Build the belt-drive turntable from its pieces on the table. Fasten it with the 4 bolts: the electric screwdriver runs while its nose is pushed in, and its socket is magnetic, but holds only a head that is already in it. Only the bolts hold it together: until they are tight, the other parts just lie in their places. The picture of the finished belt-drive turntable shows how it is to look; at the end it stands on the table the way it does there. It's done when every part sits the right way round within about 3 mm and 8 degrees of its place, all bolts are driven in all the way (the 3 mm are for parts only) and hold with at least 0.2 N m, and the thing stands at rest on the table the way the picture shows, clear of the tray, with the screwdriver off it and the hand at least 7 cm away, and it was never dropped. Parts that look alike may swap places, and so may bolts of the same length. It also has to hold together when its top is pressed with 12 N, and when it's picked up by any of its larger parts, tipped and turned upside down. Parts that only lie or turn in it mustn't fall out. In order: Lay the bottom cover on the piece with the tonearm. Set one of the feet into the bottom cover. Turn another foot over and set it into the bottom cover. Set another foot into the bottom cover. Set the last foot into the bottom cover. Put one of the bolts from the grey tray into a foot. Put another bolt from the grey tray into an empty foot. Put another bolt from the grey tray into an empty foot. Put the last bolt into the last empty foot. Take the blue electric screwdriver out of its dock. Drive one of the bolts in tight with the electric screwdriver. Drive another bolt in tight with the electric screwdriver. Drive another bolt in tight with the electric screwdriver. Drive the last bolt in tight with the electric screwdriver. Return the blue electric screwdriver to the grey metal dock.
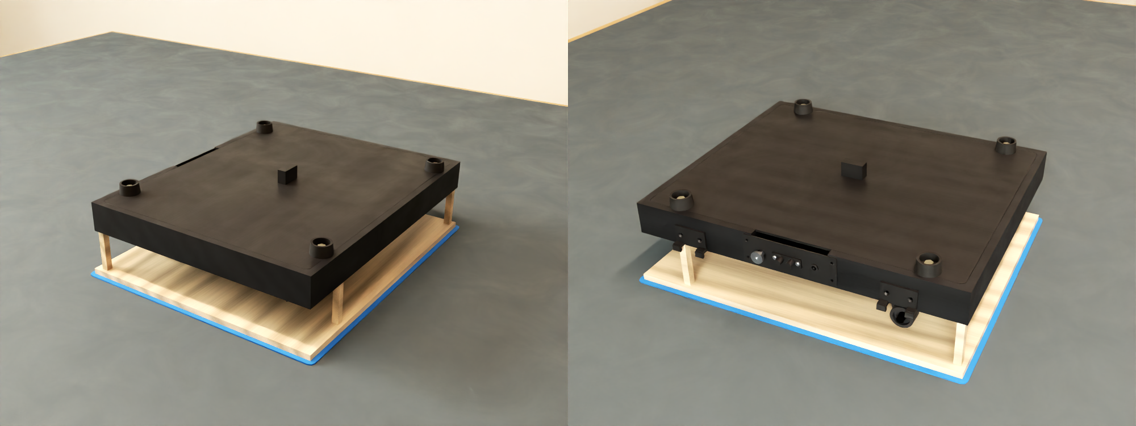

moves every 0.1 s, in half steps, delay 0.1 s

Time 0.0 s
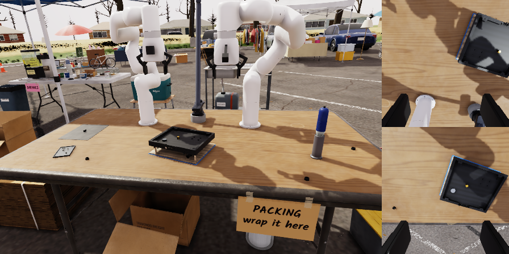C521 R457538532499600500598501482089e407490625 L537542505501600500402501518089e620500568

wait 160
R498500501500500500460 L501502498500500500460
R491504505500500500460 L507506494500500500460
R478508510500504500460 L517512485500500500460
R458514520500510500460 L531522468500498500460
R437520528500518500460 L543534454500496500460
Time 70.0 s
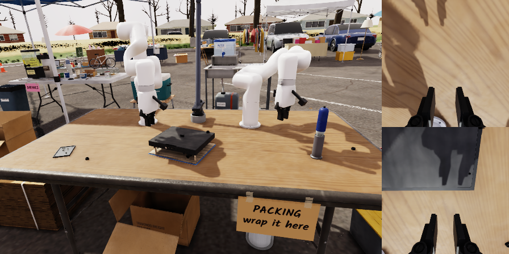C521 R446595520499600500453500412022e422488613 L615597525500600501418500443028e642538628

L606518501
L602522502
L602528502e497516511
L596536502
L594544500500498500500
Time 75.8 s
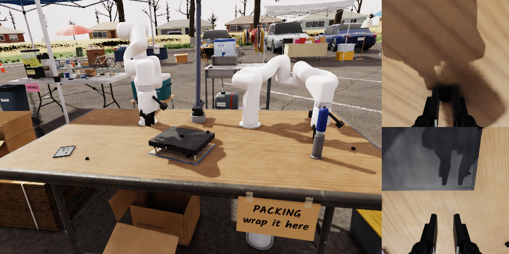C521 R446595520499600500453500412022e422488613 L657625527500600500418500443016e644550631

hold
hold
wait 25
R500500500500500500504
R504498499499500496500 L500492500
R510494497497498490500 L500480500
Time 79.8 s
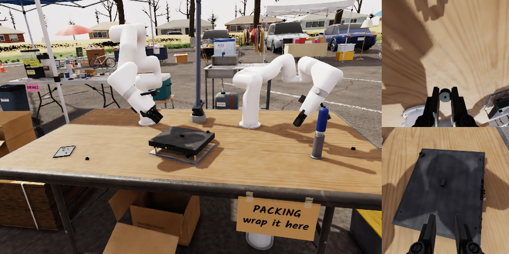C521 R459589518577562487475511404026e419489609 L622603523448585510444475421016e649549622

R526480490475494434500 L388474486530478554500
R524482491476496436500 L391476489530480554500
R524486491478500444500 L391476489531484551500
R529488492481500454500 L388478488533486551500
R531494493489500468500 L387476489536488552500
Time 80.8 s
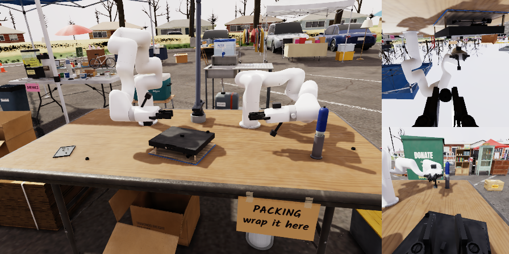C521 R471584515599500483483500401026e428497583 L564590516402504520480498402016e657572604

L390488492504498505500
L391490489
L392490491
L390488494
L391488496
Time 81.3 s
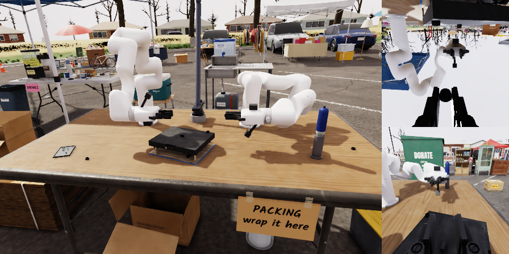C521 R471584515599500483483500401026e428497583 L535587513402500519481500402016e658577585

L393488495
L389490496
L388492494
L386492493
L390494494
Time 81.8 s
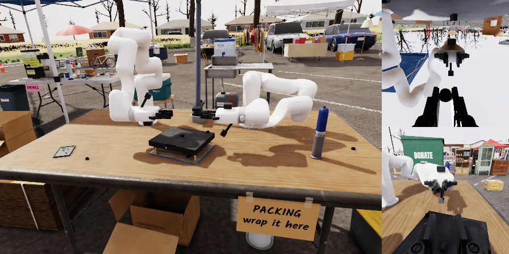C521 R471584515599500483483500401026e428497583 L506584512402500520480500402016e650580556

L394494499
L411494502
L435496504
L458500506
L479504500
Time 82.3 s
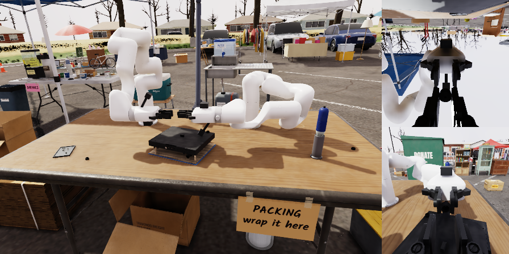C521 R471584515599500483483500401026e428497583 L483583512402500519481500402016e636580536

hold
hold
hold
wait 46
R501500498
R507498496
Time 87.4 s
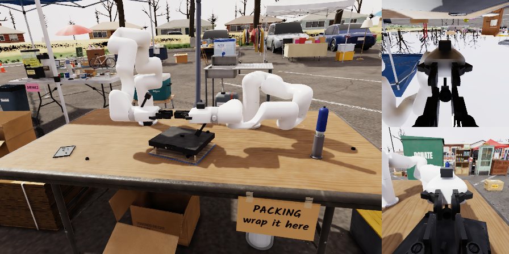C521 R471584515599500483483500401026e428497583 L481583512402500518482500402016e635580535

R513498494
R515498496
R515500496
R512500499
R508500500
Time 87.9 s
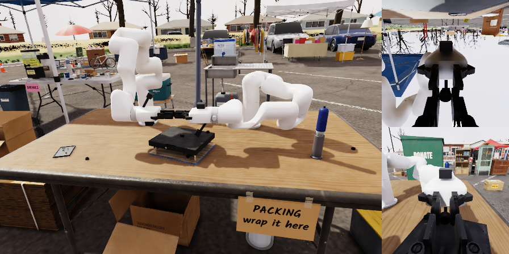C521 R474583513599500483483500401026e429497583 L482583512402500518482500402016e635580535

hold
hold
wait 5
R500500500500500500474
hold
hold
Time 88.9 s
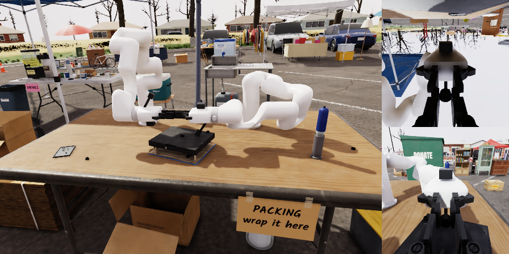C521 R475584513599500483483500401026e429497583 L482583512402500518482500402016e635580535

hold
hold
hold
hold
hold
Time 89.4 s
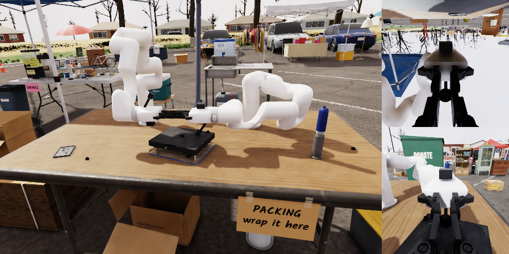C521 R475584513599500483483500401015e429497583 L482583512402500518482500402016e635580535

hold
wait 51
L500500500500500500514
L500500500500500500512
hold
hold
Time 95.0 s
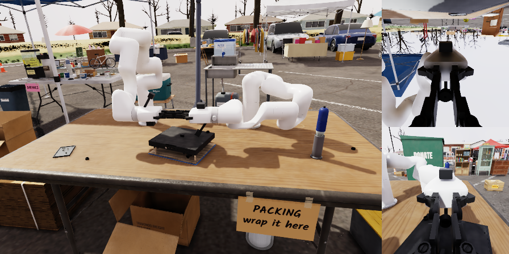C521 R475584513599500483483500401015e429497583 L482583512402500518482500402029e635580535

R498500501 L502500499
R490500501501500502500 L514500498
R480500502502500508500 L530500498499500498500
R471504500505500524500 L555500495500500494500
R468512497508498541500 L576498497501500489500
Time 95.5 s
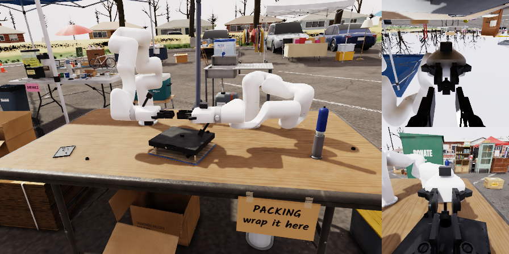C521 R471584514598507483483501401015e427495587 L488583512402502518482500402028e640578540

R467514493510498557500 L598496499500500477500
R468516490511500568500 L607492511498502465500
R469516486511500570500 L613492512498500457500
R468518484511500570500 L612496514499500452500
R470520483511500570500 L608498513500500450500e515396612
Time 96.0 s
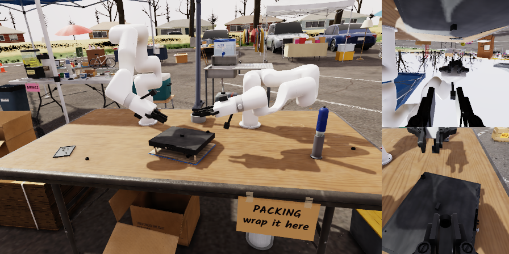C521 R462589511578561488484501401015e422489604 L516582513407533516484505401028e655551566

R474520482511500568500 L606498514500498450500
R476520482511500568500 L610498513498498451500
R479522483511500568500 L613498512498498451500
R481526485511500568500 L619498508498496449500
R484530488512500565500 L617500508498496451500e472458577
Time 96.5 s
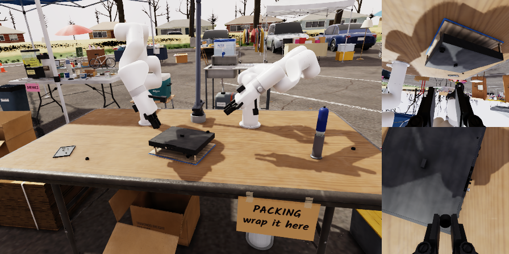C521 R455594506529596495483500402015e425489603 L546582517430571512492509401028e652532596

R487536491509500556500 L616500507498496451500
R490540494508498541500 L619500502498496449500
R495538497 L614500499496496449500e464462541
R500528500502500506500 L615500496496494449500
L615506496496494449500
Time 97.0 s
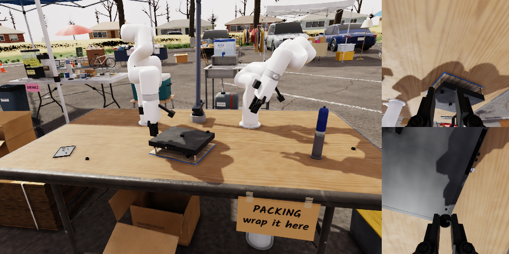C521 R453603504500600500483500402015e432492596 L577582517467594506502507400028e643523611

L619506493495494452500e465472531
L617508494494494458500
R500500500 L616508490495494466500
L611510487496498478500e486496518
L612512485
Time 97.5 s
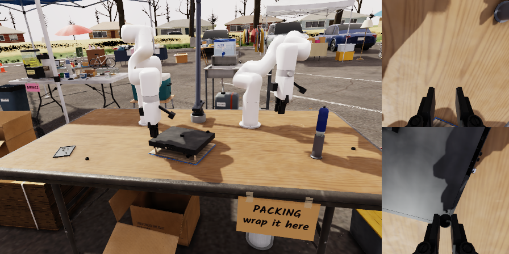C521 R453604505500600501483501402015e432492595 L608585515499600501508501400028e636518618

L610516485499500496500
L609518482e505504496
L610524479
L609526475
L606528472e519506472
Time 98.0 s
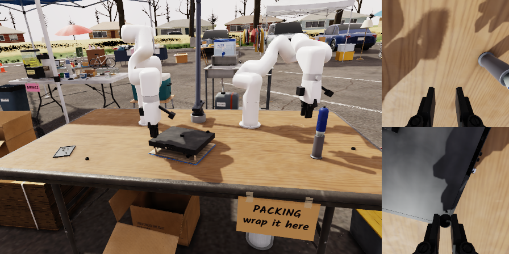C521 R453604505500600501483501402015e432492595 L637591511500600501508501400028e638519617

L606530470
L606534470
L603534469e530518460
L599540468
L597546466
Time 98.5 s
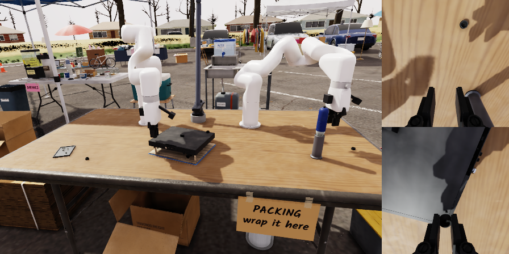C521 R453604505500600501483500402015e432492595 L665600503500600501508501400028e645523606

L592550466
L583556470
L556564478
L532562487
L512550492
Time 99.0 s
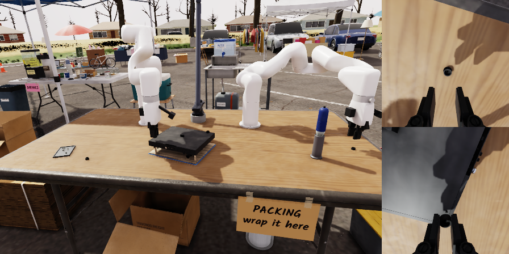C521 R453604505500600501483501402015e432492595 L683615497499600501508501400028e652532596

L503530495
L497514497
hold
hold
hold
hold
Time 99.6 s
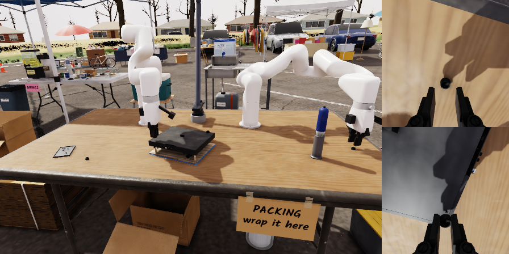C521 R453604505500600501483501402015e432492595 L684619496500600500508500400028e653534596

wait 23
R500502500499500502500
R499508498
R501512498499500504500
R501512498
R503508497
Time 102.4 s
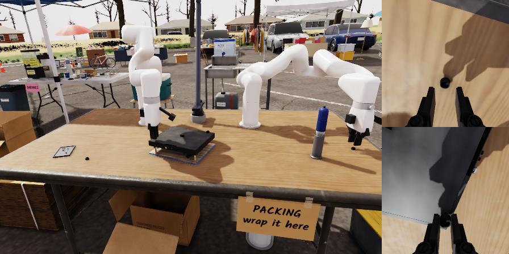C521 R453605504497600500483499402015e433493594 L684619496500600500508500400028e653534596

R499510498
R500510500
R500508500
R500506500
hold
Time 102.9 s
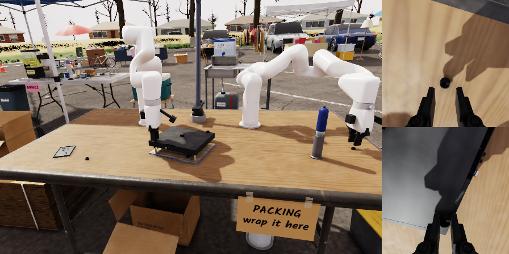C521 R453608504497600500483499402015e434493593 L684619496500600500508500400028e653534596

R501504502
R501504502
R500500500
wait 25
R500500500500500500515
R500500500500500500511
hold
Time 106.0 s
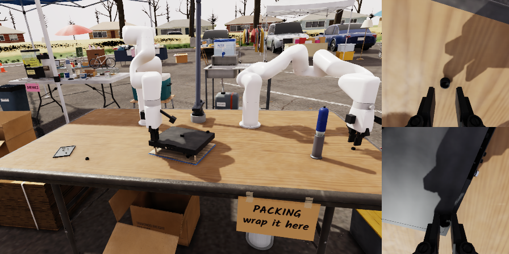C521 R453608504497600500483499402015e434493593 L684619496500600500508500400028e653534596

hold
hold
hold
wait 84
L502510499
L504520499
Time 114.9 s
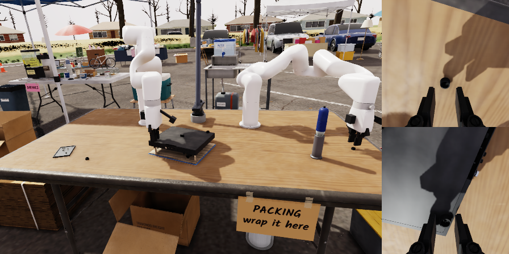C521 R453608504497600500483499402026e434493593 L684620496500600500508500400028e653534596

L502526501
L502522501
L501520504
L501514502
hold
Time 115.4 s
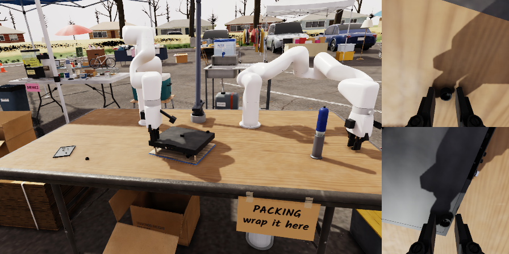C521 R453608504497600500483499402026e434493593 L684625497500600501508501400028e654536595

L500502500
hold
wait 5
L500500500500500500472
hold
hold
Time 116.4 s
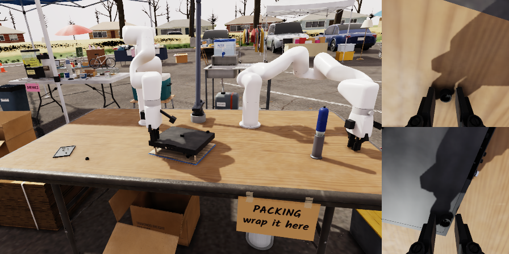C521 R453608504497600500483499402026e434493593 L684625497500600500508500400021e654536595

hold
hold
hold
hold
hold
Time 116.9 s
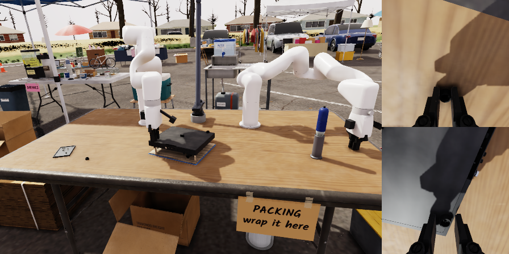C521 R453608504497600500483499402026e434493593 L684625497500600500508500400015e654536595

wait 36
R498494501 L500494500
R499482502 L500484500
R494466500500500500505 L494466500
R487452497 L480446502
R463446496 L462430505
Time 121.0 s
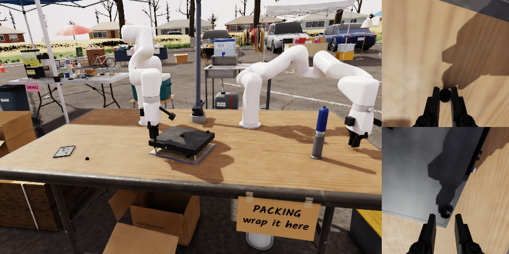C521 R452602504497600500483499401026e431492596 L682619497500600500508500400015e652533596

R434450494 L441426511
R409466493502500499496 L423432514
R401478489501500498500 L415440516
R393490489 L413442516
R384496487 L407444516e473474530
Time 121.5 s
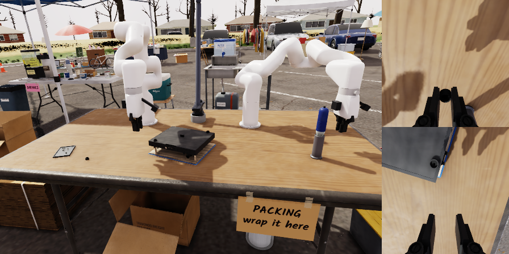C521 R429593502498600500483500402028e425490600 L663601501501600500508500400015e644521604

R387504488 L404446515
R388510488 L401452511
R393516491 L400454507
R398520492499500498500 L400460507e486488508
R397528490 L398462508
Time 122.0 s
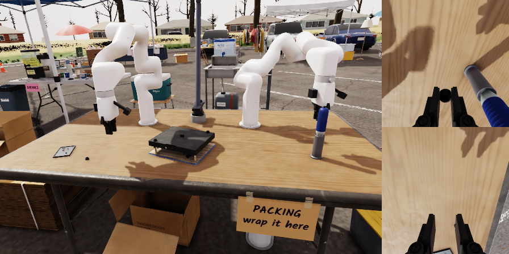C521 R399596499499600500483500401028e423492593 L636588503501600500508500400015e638516610

R398536492 L396464507
R402546490 L391466506e492488494
R410552490500500500500 L399470504
R434564494e493532440 L397472502
R458568497 L396474498
